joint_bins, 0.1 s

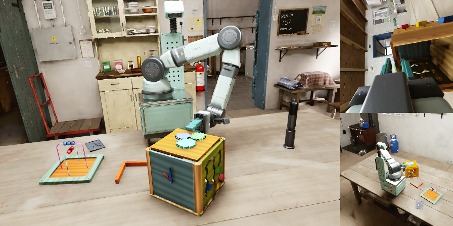R joints -66 67 -18 129 -81 71 -78, 368 43 185, 72 -69 1, 0 -1 -100, 30. Camera 1130 -139 536, -94 14 -33, 16 98 -6

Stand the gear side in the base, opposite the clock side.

128 128 128 128 128 128 128 0
